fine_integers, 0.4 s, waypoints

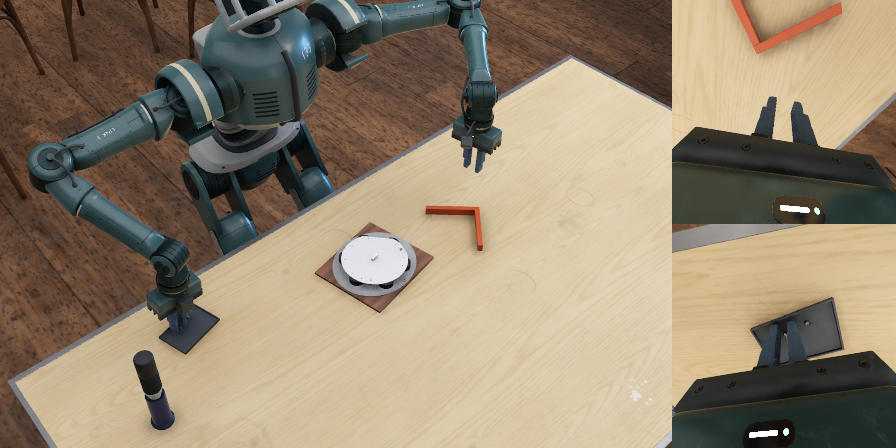R 294 -455 18, -4 -8 -100, -9 99 -7, 11. L 409 340 98, 0 0 -100, -98 -20 0, 22. Base. Camera 1393 -872 1432, -55 44 -71, 64 77 -2
29420,-45464,1775,1406,-30932,1173,1120,40921,33950,9803,-24327,19848,1,2181,0,0,0

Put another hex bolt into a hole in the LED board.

29420,-45464,1575,1424,-30945,1168,0,40867,34023,9882,-24314,19837,-100,2181,1,17,1
